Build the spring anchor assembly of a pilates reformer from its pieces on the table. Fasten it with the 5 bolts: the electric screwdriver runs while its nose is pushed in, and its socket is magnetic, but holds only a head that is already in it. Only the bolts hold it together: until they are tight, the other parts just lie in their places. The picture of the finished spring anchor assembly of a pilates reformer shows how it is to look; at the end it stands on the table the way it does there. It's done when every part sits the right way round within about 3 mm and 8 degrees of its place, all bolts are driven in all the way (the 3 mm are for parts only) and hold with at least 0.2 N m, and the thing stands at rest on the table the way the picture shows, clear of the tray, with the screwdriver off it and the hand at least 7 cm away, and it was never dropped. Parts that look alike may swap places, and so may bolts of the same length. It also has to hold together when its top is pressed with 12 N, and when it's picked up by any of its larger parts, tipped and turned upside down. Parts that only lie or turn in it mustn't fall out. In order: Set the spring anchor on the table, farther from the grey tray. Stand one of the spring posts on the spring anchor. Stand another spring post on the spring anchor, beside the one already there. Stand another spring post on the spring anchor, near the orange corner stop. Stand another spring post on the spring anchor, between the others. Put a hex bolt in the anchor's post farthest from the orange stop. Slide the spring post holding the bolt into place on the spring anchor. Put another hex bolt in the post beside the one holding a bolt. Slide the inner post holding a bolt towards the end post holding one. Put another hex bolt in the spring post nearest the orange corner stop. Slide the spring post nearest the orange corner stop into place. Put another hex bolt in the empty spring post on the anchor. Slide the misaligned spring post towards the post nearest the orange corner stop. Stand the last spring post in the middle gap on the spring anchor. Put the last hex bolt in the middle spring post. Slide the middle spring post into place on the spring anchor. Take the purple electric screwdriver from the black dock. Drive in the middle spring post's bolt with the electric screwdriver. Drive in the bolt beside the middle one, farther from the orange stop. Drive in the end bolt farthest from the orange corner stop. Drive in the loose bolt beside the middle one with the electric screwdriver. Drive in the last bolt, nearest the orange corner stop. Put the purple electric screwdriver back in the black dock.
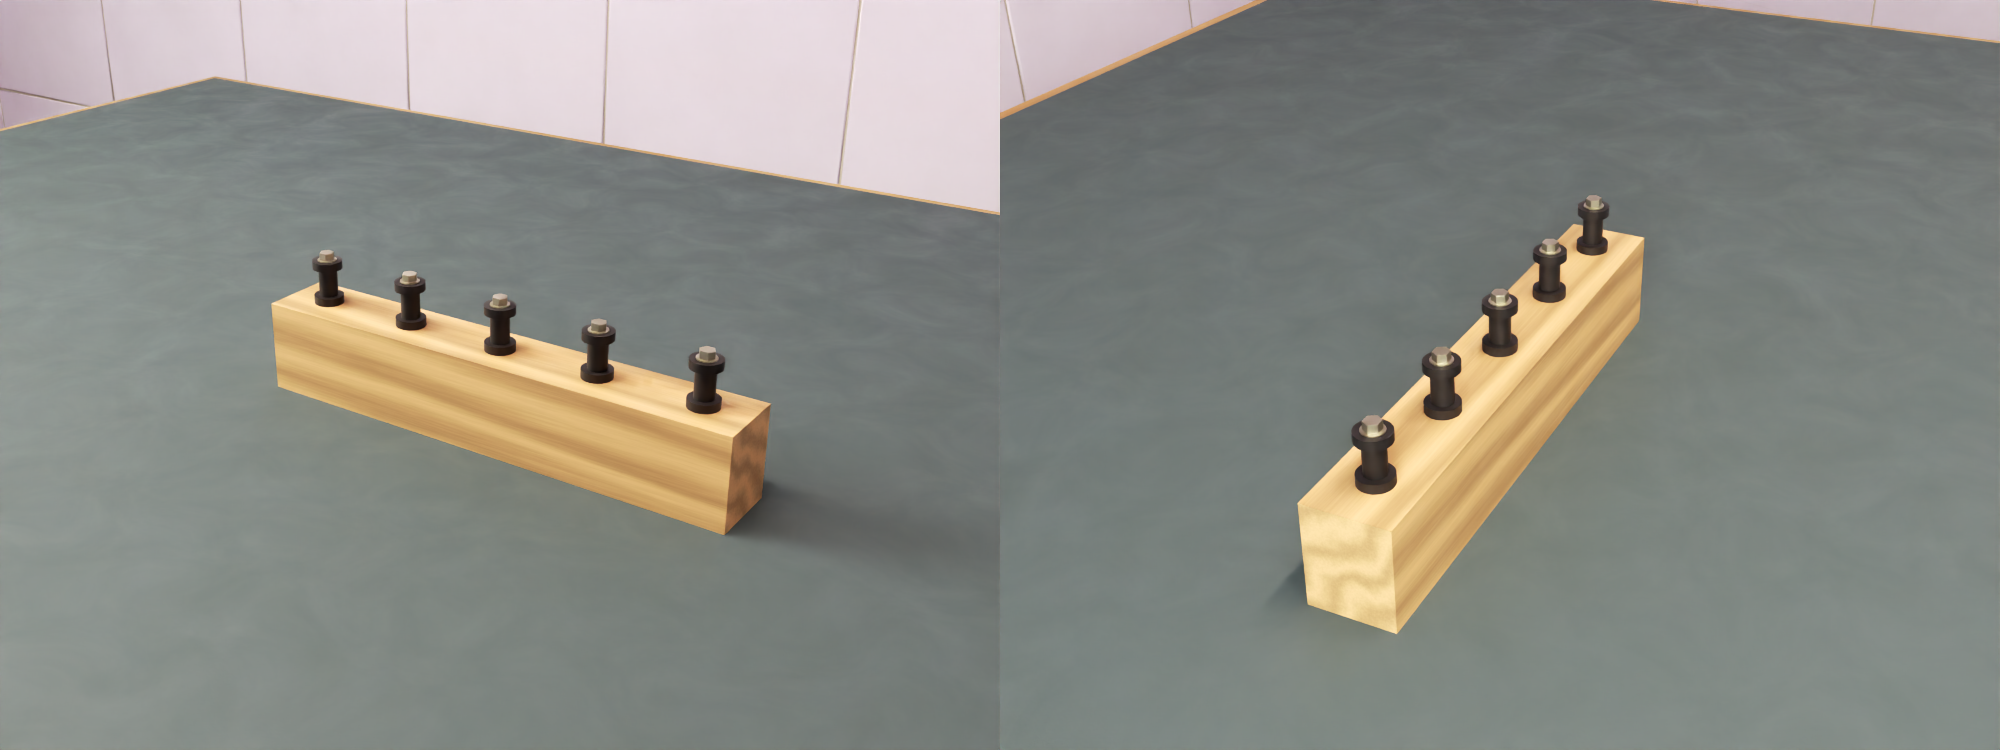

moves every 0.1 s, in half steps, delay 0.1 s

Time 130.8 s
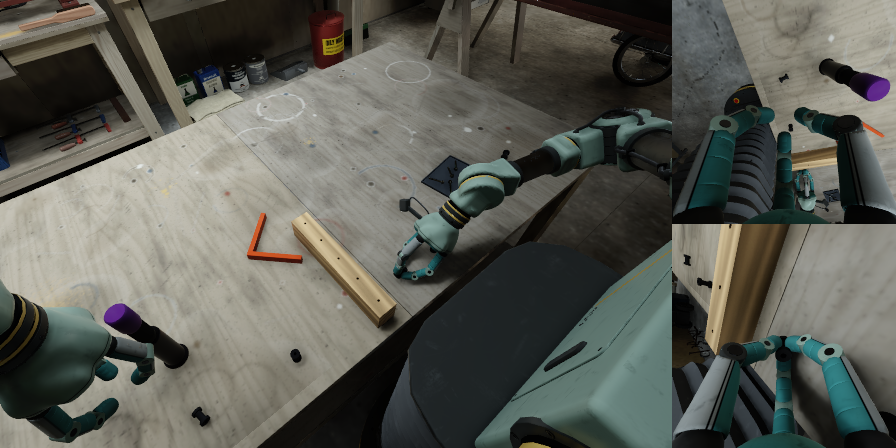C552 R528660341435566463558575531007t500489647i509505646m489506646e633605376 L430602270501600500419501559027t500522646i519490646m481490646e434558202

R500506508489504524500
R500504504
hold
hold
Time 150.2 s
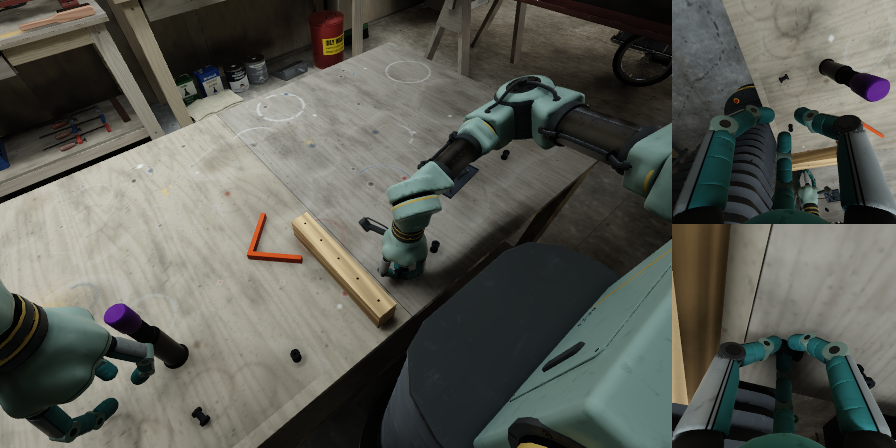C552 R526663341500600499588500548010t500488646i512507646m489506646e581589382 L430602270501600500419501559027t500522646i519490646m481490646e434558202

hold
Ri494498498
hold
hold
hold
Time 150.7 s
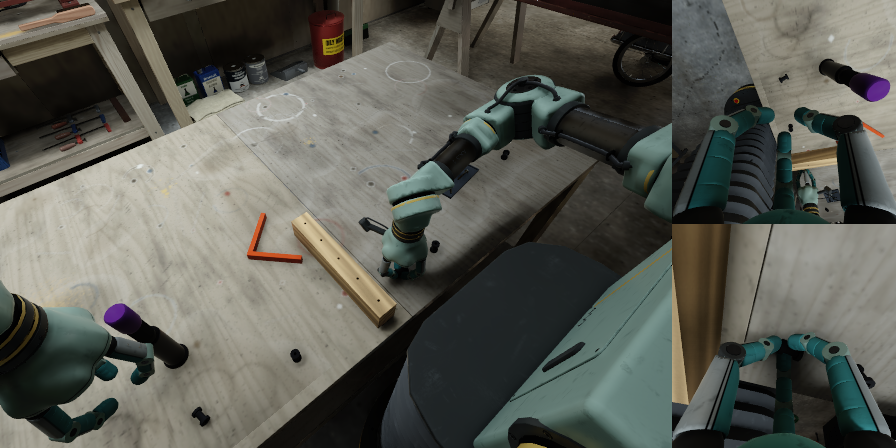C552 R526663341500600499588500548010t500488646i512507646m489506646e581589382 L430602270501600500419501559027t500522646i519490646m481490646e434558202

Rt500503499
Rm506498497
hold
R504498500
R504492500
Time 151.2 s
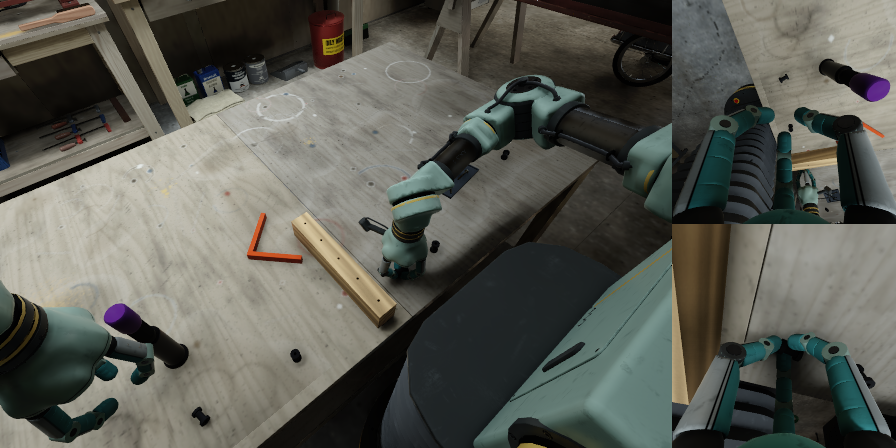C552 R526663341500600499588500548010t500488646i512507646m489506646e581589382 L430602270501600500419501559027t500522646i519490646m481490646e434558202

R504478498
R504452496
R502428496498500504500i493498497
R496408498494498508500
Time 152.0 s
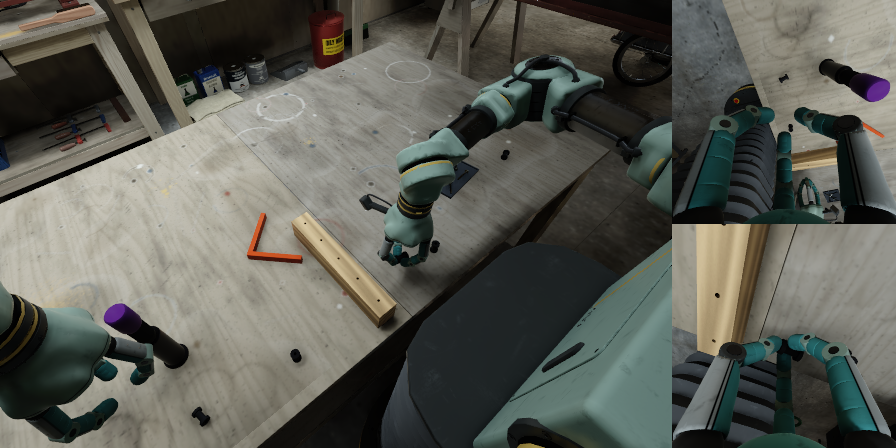C552 R523645340487598488585517549010t500489646i512507646m489506646e590583386 L430602270501600500419501559027t500522646i519490646m481490646e434558202

R464466505452490566500
R460472505450490570500
R456474503450490574500
R454476504450492574500
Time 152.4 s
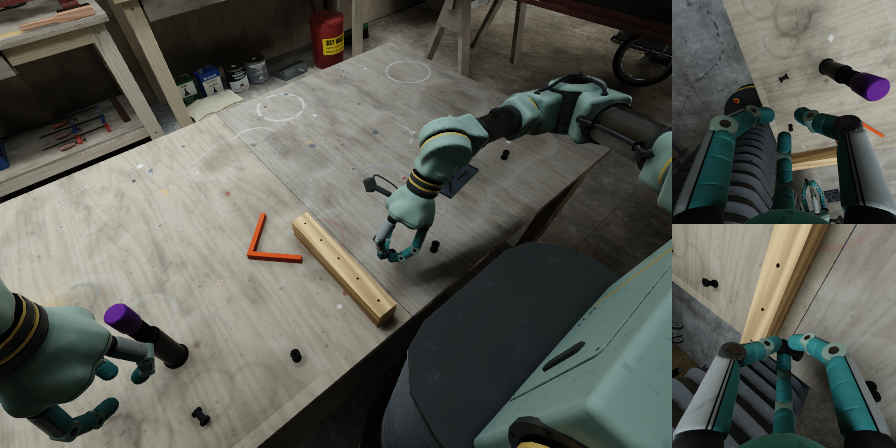C552 R517641340460585466573552545009t500489646i512507646m489506646e604591386 L430602270501600500419501559027t500522646i519490646m481490646e434558202

R454478506450494574500t500502499
R454480508452496574500
R456486505454498572500
R456498503460500565500
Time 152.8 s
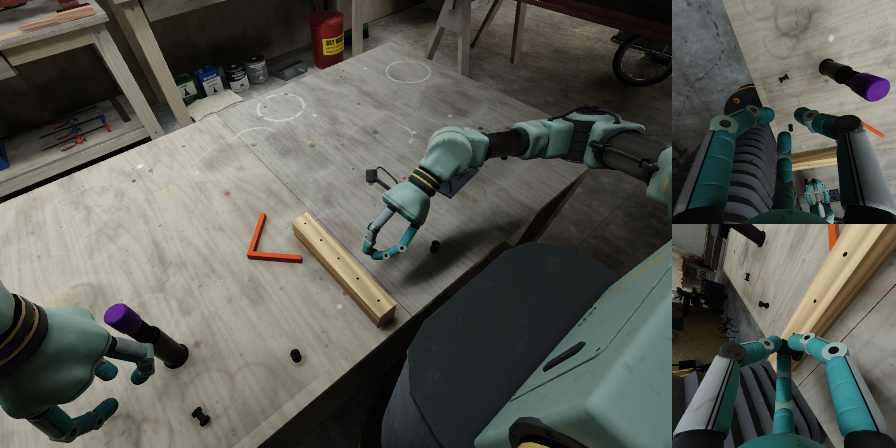C552 R509637340435554446545584530009t500489646i512507646m489506646e616605380 L430602270501600500419501559027t500522646i519490646m481490646e435558202

R460510495468500553500
R464524487479500537500
R469530483
R477530483494500510500
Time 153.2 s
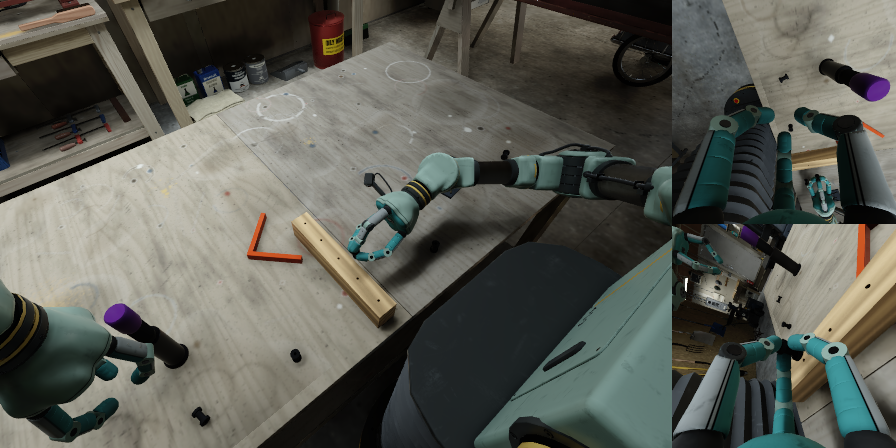C552 R502638339425526439520597516009t500489646i512507646m489506646e617620371 L430602270501600500419501559027t500522646i519490646m481490646e434558202

R485522484
Ri493498497
hold
hold
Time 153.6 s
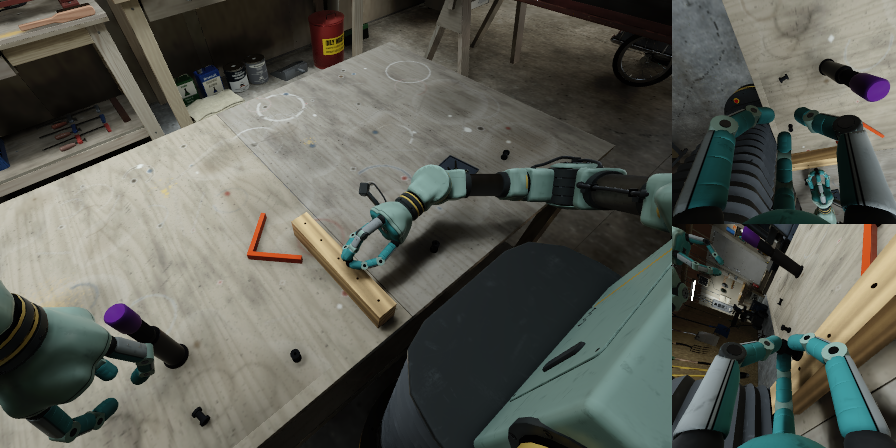C552 R499641337424522439517597514009t500489646i512507646m489506646e615625367 L430602270501600500419501559027t500522646i519490646m481490646e434558202

hold
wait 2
Rm506499497
hold
hold
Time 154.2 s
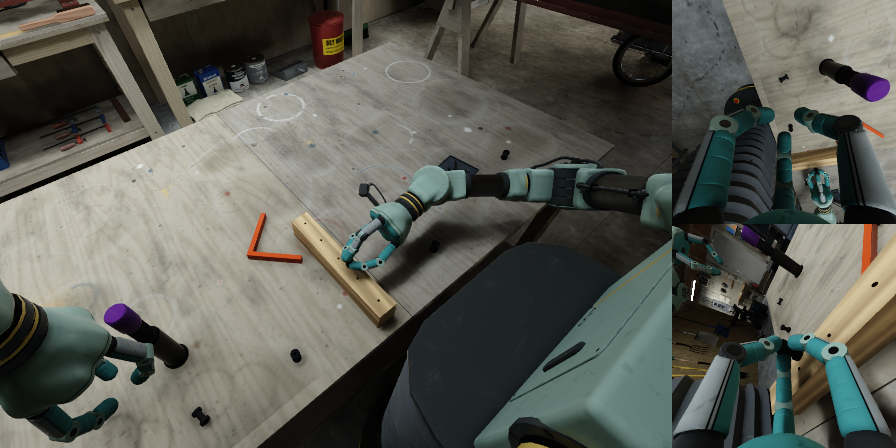C552 R499641337424522439517597514009t500489646i512507646m489506646e614625367 L430602270501600500419501559027t500522646i519490646m481490646e434558202

hold
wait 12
Rt500501500
hold
Ri493498496
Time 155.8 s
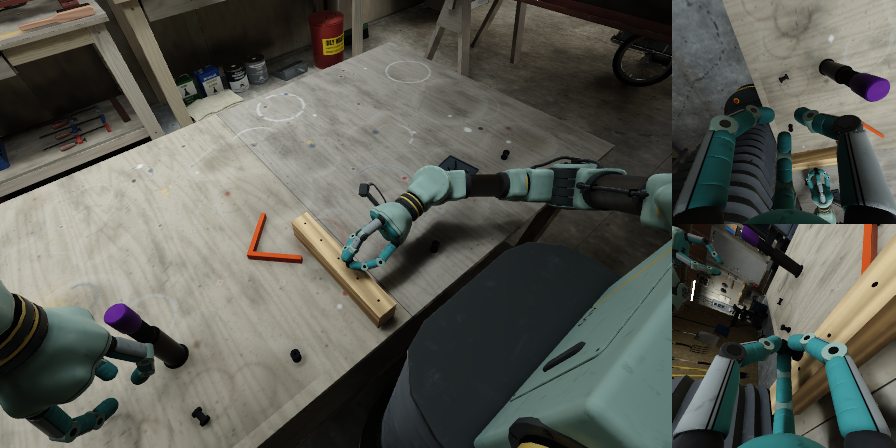C552 R499641337424522439517597514009t500488646i512507646m489507646e614625367 L430602270501600500419501559027t500522646i519490646m481490646e434558202

Rt500502499
Ri493498497
hold
hold
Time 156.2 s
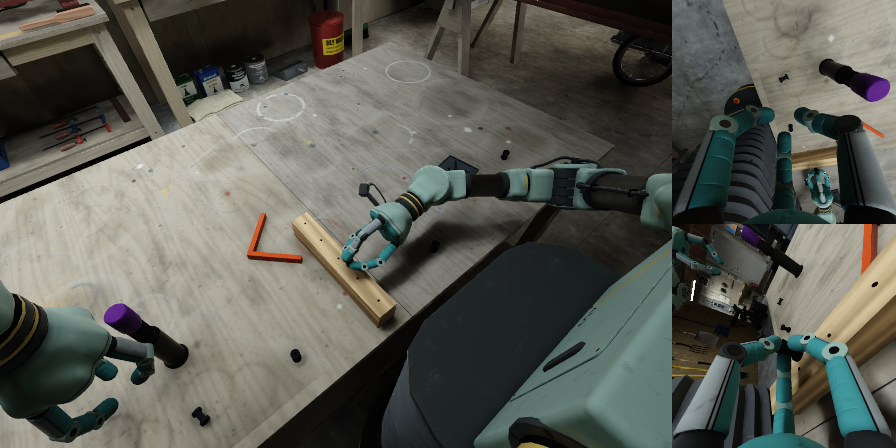C552 R499641337424522439517597514009t500489646i512507646m489507646e614625367 L430602270501600500419501559027t500522646i519490646m481490646e434558202

hold
hold
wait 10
Rm506499498
hold
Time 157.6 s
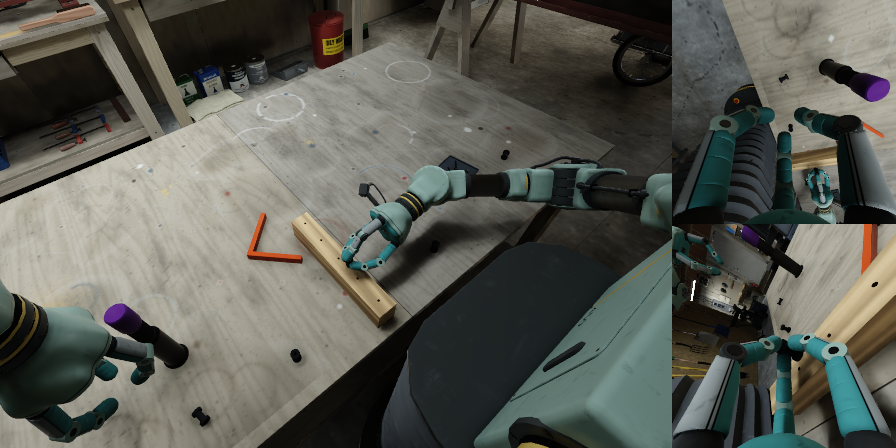C552 R499641337424522439517597514009t500489646i512507646m489507646e614625367 L430602270501600500419501559027t500522646i519490646m481490646e434558202

hold
Rm507498497
hold
hold
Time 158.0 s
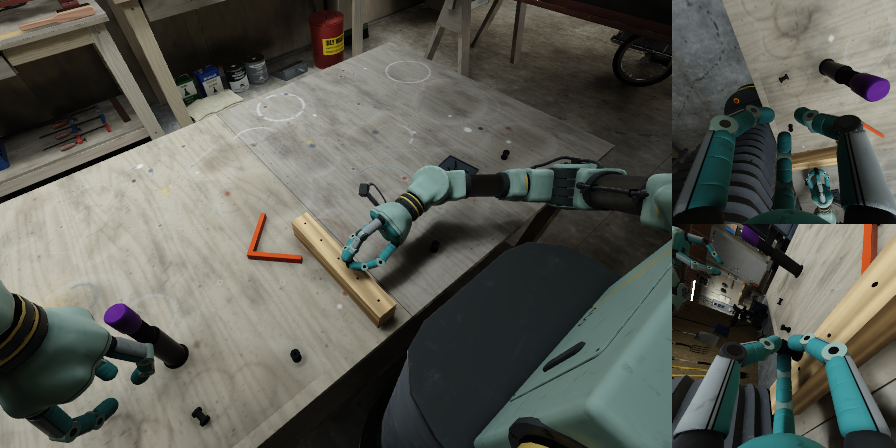C552 R499641337424522439517597514009t500489646i511507646m489507646e614625367 L430602270501600500419501559027t500522646i519490646m481490646e434558202

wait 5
R502502500
R502506502500502500500
R500514502
R498520500
R498522500
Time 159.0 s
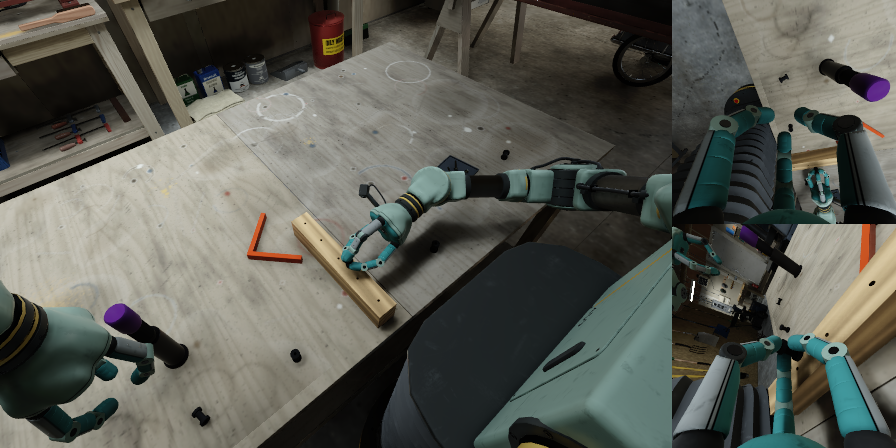C552 R499642337424523439518597514009t500489646i511507646m489507646e614626367 L430602270501600500419501559027t500522646i519490646m481490646e434558202

R500518498
R502512498
Rm507499497
R504504500
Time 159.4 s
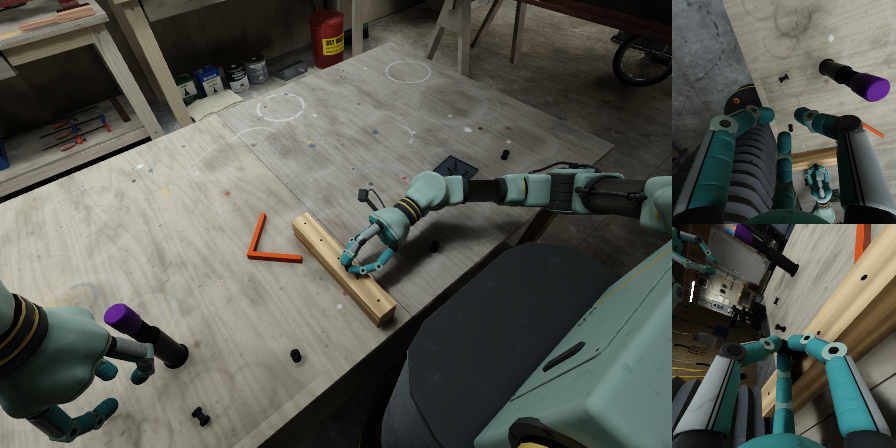C552 R499646337424522439518597514009t500489646i511507646m489507646e614627365 L430602270501600500419501559027t500522646i519490646m481490646e434558202

hold
hold
R502500500
hold
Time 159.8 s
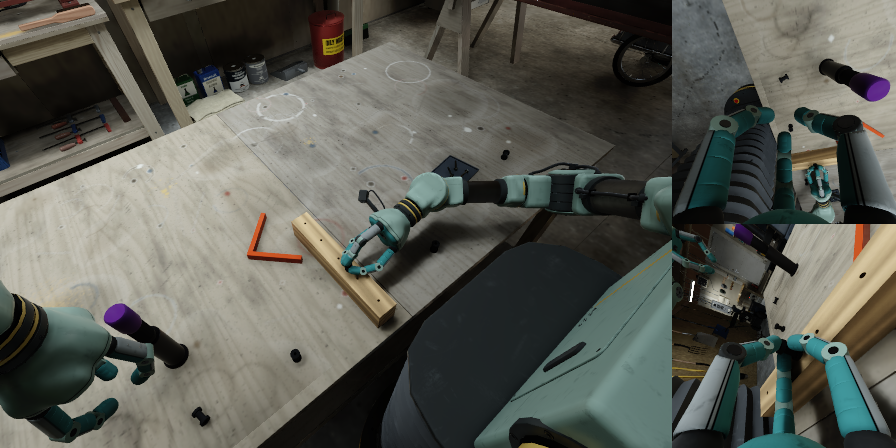C552 R499646337424522439517597514009t500488646i512507646m489507646e614628365 L430602270501600500419501559027t500522646i519490646m481490646e434558202

hold
hold
hold
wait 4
Rm506499498
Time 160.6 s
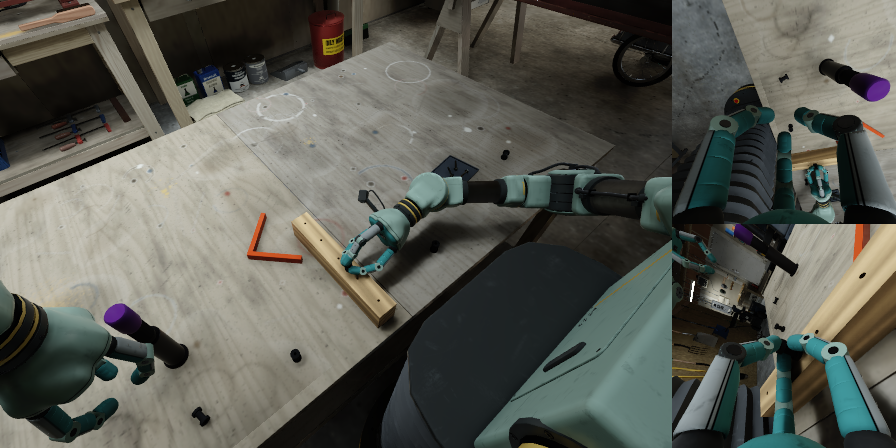C552 R499646337424522439517597514009t500488646i511506646m488506646e614628365 L430602270501600500419501559027t500522646i519490646m481490646e434558202

hold
hold
Rm507499497
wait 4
Rt500502499i495499498m505499498
Rt500501500i498500500m502500500
Rt500499500i501500500m499500500
Rt500498500i502501500m498501500
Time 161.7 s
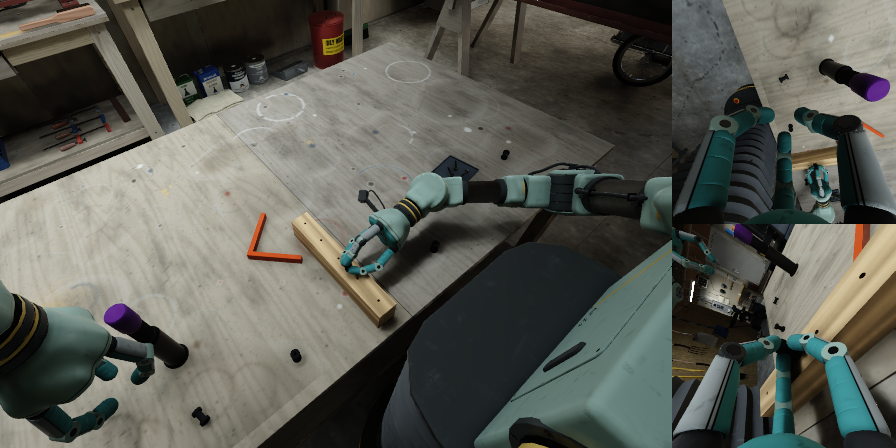C552 R499646337424522439517597514010t500488647i512506647m488506647e614628365 L430602270501600500419501559027t500522646i519490646m481490646e434558202

Rt500497500i503502500m497502500
Rt500496500i503503500m497503500
Ri502502500
hold
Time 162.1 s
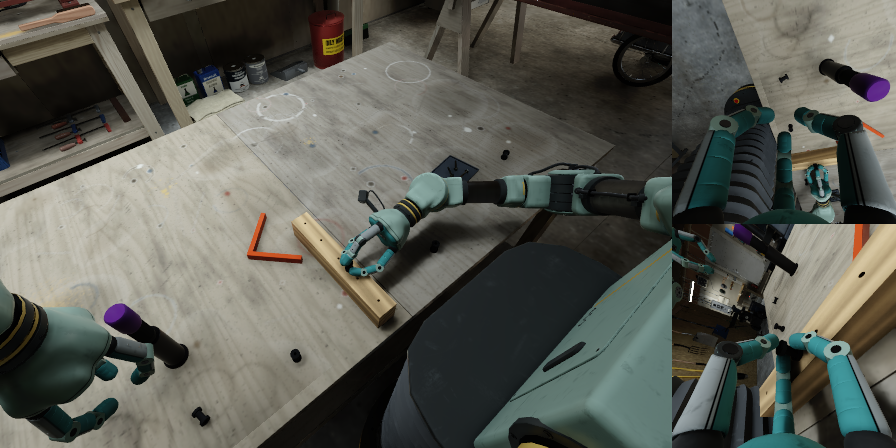C552 R499646337424523439518597514017t500484647i514507646m485507646e614628365 L430602270501600500419501559027t500522646i519490646m481490646e434558202

Rm499501500
Ri501502500
hold
Rm499502500
hold
Ri502503501
hold
hold
hold
hold
Rm499502501
hold
Ri501503501
hold
hold
Ri501503501
hold
hold
hold
hold
Rm500502501
hold
Rm500502500
Rm501502500
Ri500503500
Rm501502500
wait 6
Rm501501499
hold
hold
hold
Ri500503501
hold
Rm500502501
Rm499502501
hold
hold
hold
hold
hold
Ri499503500
hold
Rm499501501
hold
hold
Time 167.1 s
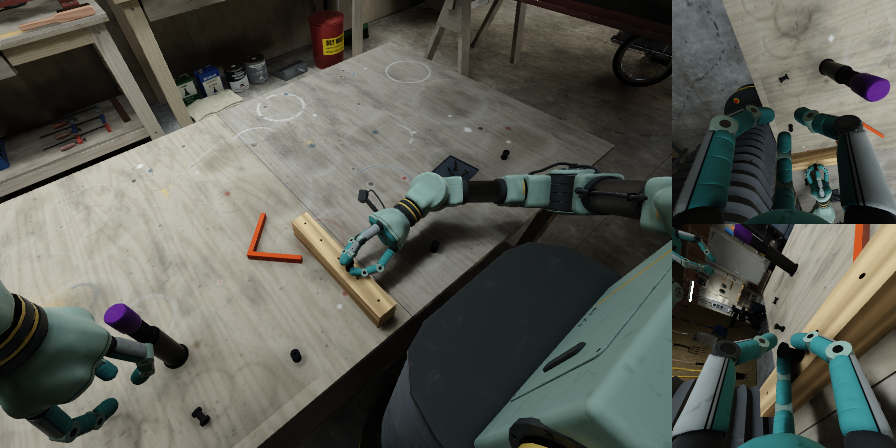C552 R499646337424523440518597514019t500483647i515509646m485508645e614628365 L430602270501600500419501559027t500522646i519490646m481490646e434558202

hold
Rm500501500
Ri500502500
hold
hold
hold
Rm500501500
Ri500503500
hold
hold
hold
hold
hold
hold
Ri501503501
hold
hold
Rm500501500
Rm500501499
hold
hold
hold
Rm499502501
hold
hold
hold
hold
Rm499501501
hold
hold
hold
hold
Rm500501501
hold
hold
hold
hold
Rm501501500
Rm501501499
hold
hold
hold
hold
hold
hold
hold
hold
hold
Rm499501500
hold
hold
hold
hold
hold
hold
Rm499502501
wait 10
Rm500501501
hold
hold
Rm500501500
hold
hold
hold
hold
hold
hold
Rm500501500
Rm500501499
Ri500502501
hold
hold
hold
Ri500502500
hold
hold
Rm500501501
hold
Ri501502500
Rm500501501
hold
hold
hold
hold
Ri500503500m500501500
hold
Rm500502499
hold
hold
Ri501503501
hold
Rm499502501
Ri501503501
hold
hold
hold
hold
Rm499501501
hold
hold
hold
hold
hold
hold
hold
Rm500501500
hold
hold
hold
hold
hold
hold
hold
Rm500501500
Rm500501499
hold
hold
hold
R506498502
R510496508m499501501
R525490517
R539480527t500498500i502503501m498502501
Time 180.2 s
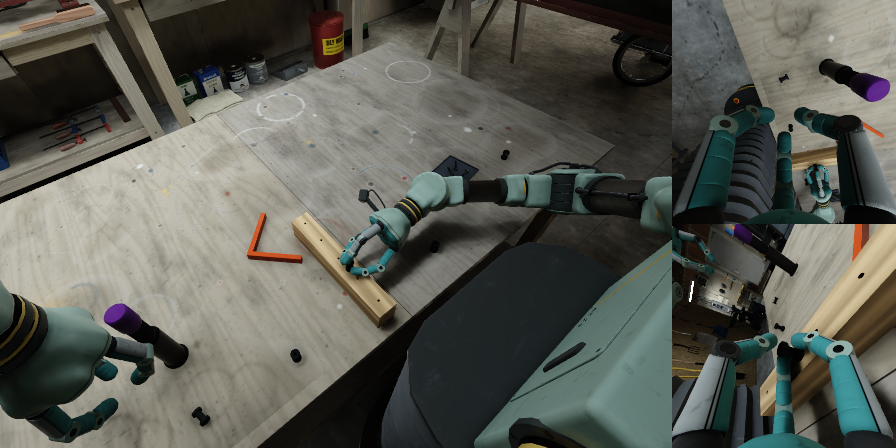C552 R500646338424523440518597514020t500483647i515509646m484509646e615627366 L430602270501600500419501559027t500522646i519490646m481490646e434558202

R551466532498500496500t500496500i504504501m497502501
R557454536498502488500t500496500i504501500
R557454532493504472500i502500500m498501500
R553464524490506452500
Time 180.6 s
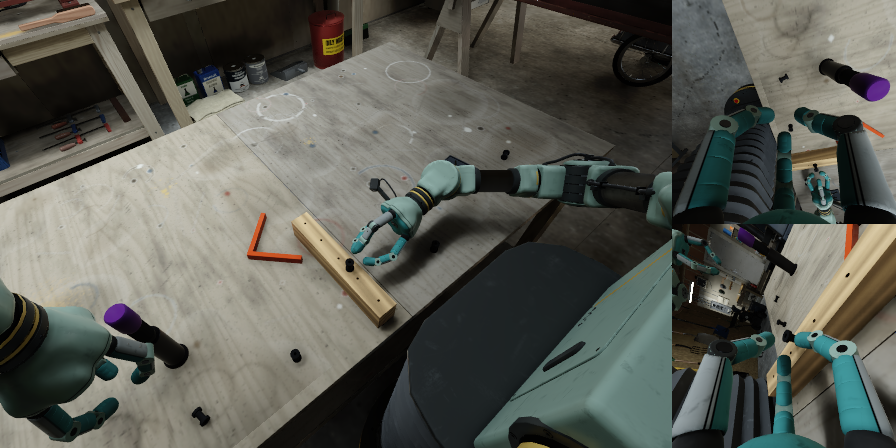C552 R508641343424526440523597513027t500479647i519512647m482511647e622622369 L430602270501600500419501559027t500522646i519490646m481490646e434558202

R545480514488512432500i500499500
R538494507485516416500
R534504501485524406500
R534508499487528402500
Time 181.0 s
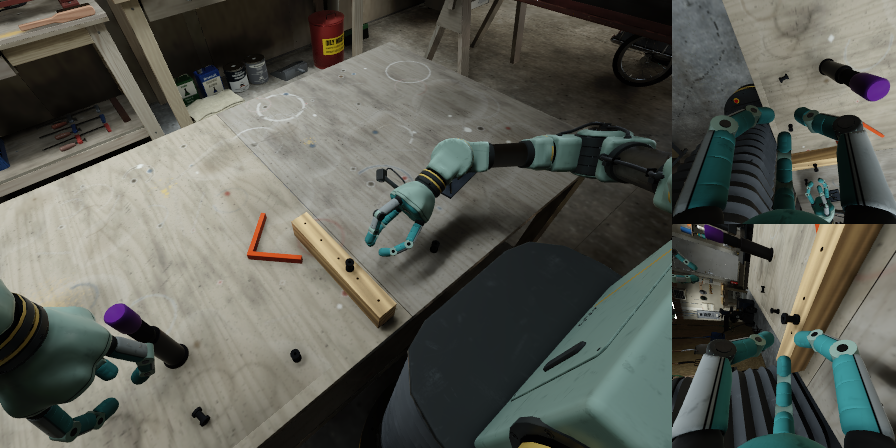C552 R514640345435549442558581503028t500478647i519511647m481511646e623608377 L430602270501600500419501559027t500522646i519490646m481490646e434558202

R532510497491534402500
R534512499495538404500
R532514497499542406500
R532516497503546406500
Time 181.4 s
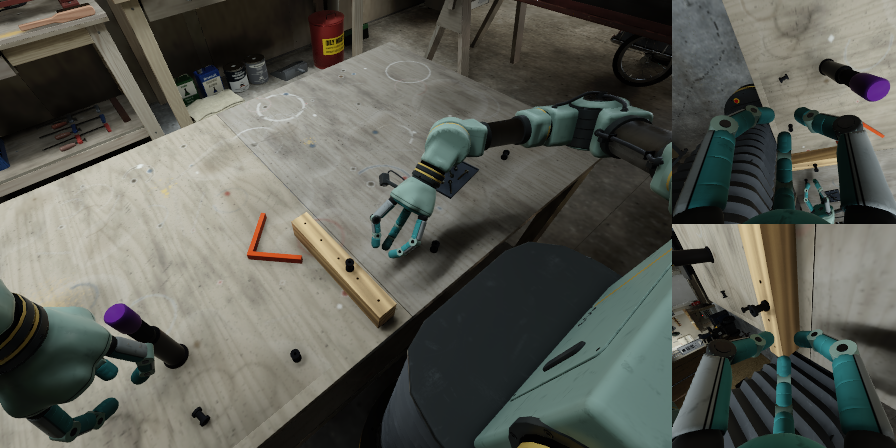C552 R519643345456574448589543486028t500478647i519511647m481511646e615596383 L430602270501600500419501559027t500522646i519490646m481490646e434558202

R532516495509550408500
R532518497513550412500
R528524497515548421500
R524534499516540435500
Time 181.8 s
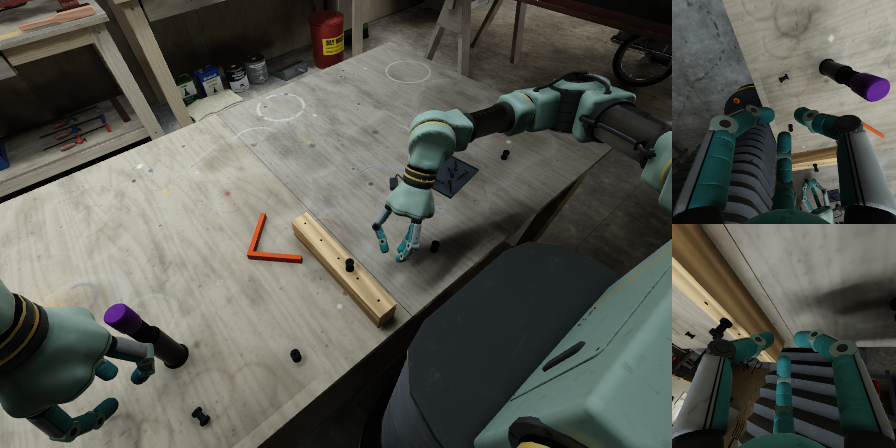C552 R524646344480589458594505466028t500478647i519511647m481511646e605590386 L430602270501600500419501559027t500522646i519490646m481490646e434558202

R518540499512530454500
R514540500509518470500
R508528500
R506516498
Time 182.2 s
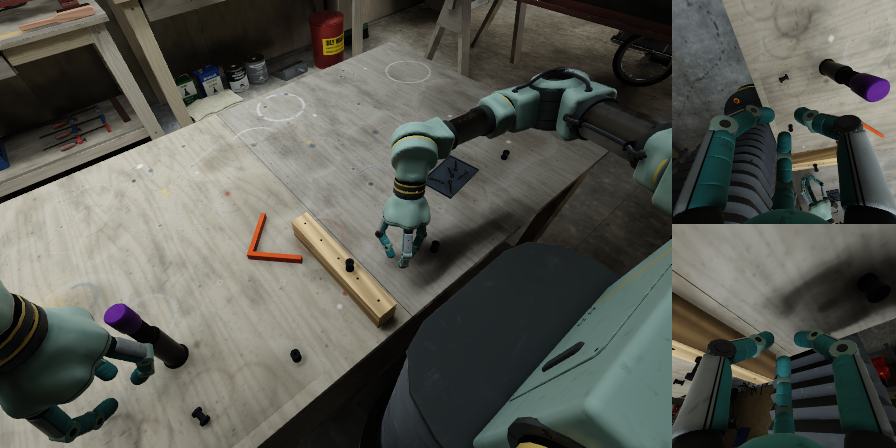C552 R526652345497594465586484451028t500478647i519511647m481511646e595588386 L430602270501600500419501559027t500522646i519490646m481490646e434558202

hold
hold
hold
hold
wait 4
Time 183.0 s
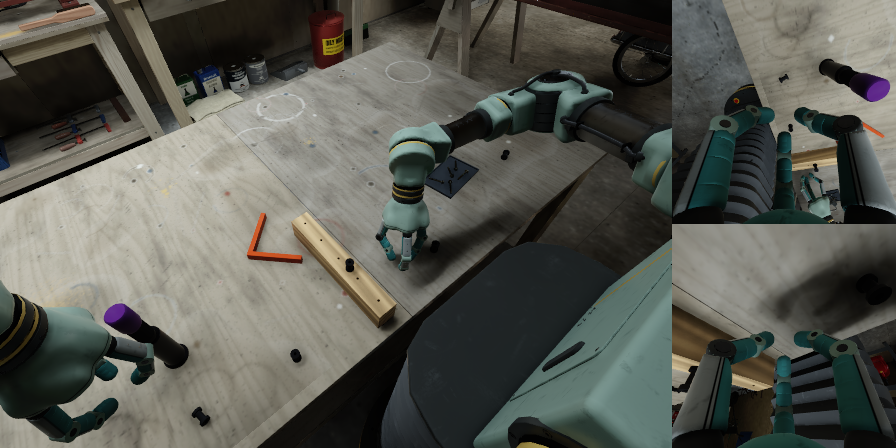C552 R527654344499594466585483450028t500478647i519511647m481511646e594588385 L430602270501600500419501559027t500522646i519490646m481490646e434558202

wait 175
R500494500
R496486498500502500500
R490482496
R486484496
R484492497
R488504498498500502500
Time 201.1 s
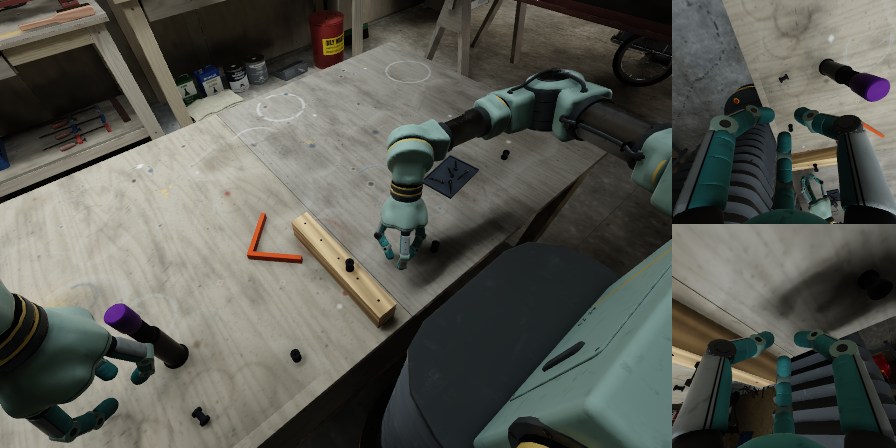C552 R525652344499594466585483450028t500478647i519511647m481511646e593588385 L430602270501600500419501559027t500522646i519490646m481490646e434558202

R492510498
hold
hold
hold
